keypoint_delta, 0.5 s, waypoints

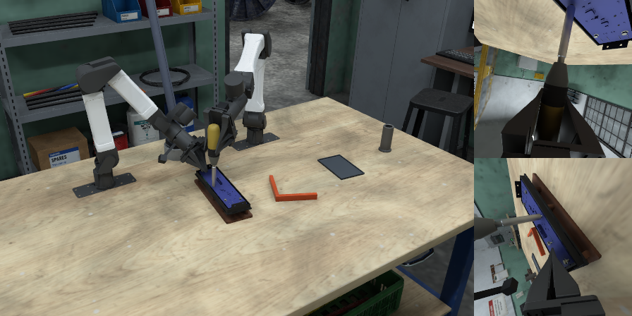R -101 790 1378, 75 55 -37, -54 83 14, 0. L -71 674 1292, -46 37 -81, 87 1 -49, 36. Camera 853, 0 48 88, 100 0 0

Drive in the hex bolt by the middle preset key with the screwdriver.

L500501501491499504508500494
